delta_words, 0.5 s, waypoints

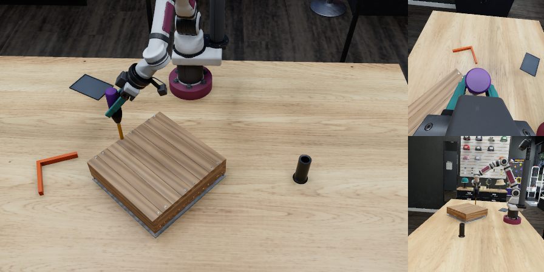R -284 845 878, -63 78 2, 4 1 100, 36. Camera 1080, -1 74 67, 100 1 0

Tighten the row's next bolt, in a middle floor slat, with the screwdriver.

R away 2 tipaway 1 close 35
